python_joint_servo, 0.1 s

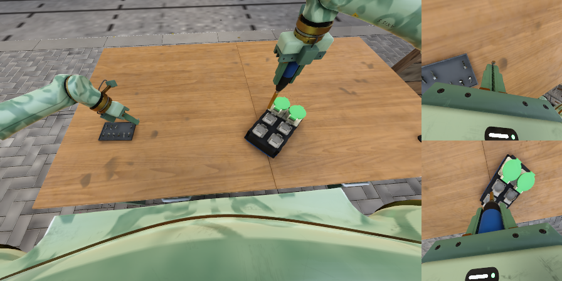R joints 99 52 -82 105 133 -122 95, 485 -263 262, 1 -2 -100, 0 -100 2, 36. L joints 71 56 -81 87 -104 73 -26, 512 283 68, 5 -39 -92, -50 -80 32, 3. Torso joints 306. Base. Camera 142 -6 561, 45 -4 -89, -9 -100 0
right.servo_j([1.724, 0.907, -1.432, 1.830, 2.321, -2.126, 1.657])
right.gripper.move(0.036)
left.servo_j([1.243, 0.980, -1.415, 1.515, -1.815, 1.279, -0.459])
left.gripper.move(0.003)
torso.move(0.306)
base.move(0.000, 0.000, 0.000)

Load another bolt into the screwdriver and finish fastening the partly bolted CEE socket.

right.servo_j([1.762, 0.786, -1.461, 1.819, 2.337, -2.102, 1.756])
right.gripper.move(0.026)
left.servo_j([1.155, 0.969, -1.334, 1.542, -1.656, 1.176, -0.655])
left.gripper.move(0.000)
